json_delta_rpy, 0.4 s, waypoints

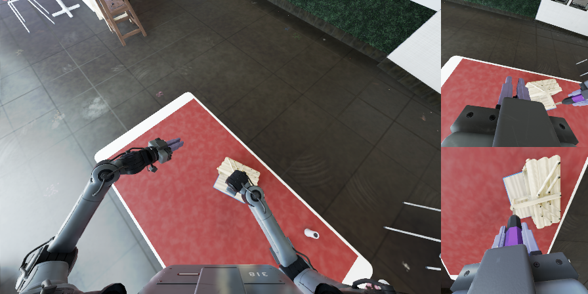R 300 -69 328, 0 -1 -100, 85 -53 0, 31. L 480 190 504, 60 -60 -53, -71 -71 0, 13. Base. Head 0 69. Camera 216 0 1125, 36 0 -93, 0 -100 0

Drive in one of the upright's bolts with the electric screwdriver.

{"right": {"position": {"x": -2.7, "y": 0.6, "z": -9.2}, "rotation": {"roll": 0.1, "pitch": -0.3, "yaw": -8.9}, "grip": 0.23}, "left": {"position": {"x": 0.2, "y": 0.0, "z": 0.1}}, "base": {"forward": -0.1, "left": -0.1, "turn_left": 0.0}, "head": {"pan": 0.1, "tilt": 0.0}}
